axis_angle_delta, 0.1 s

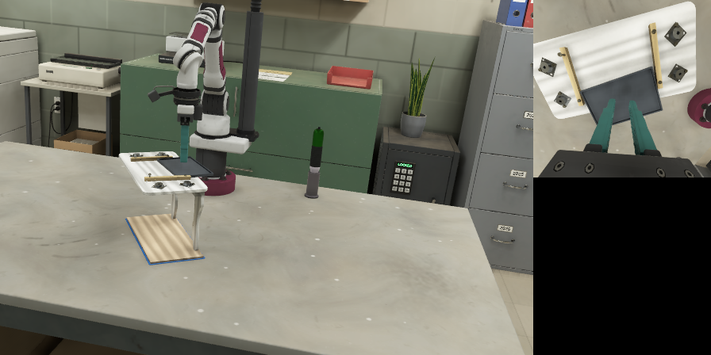R 398 34 225, 0 0 -100, -96 -28 0, 25. Camera 1778 473 669, -94 -15 -32, -19 98 9

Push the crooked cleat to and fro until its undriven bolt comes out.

position: 3.4 -0.7 -0.1; rotation: -0.01 0.00 1.00 11.9; gripper: 0.0
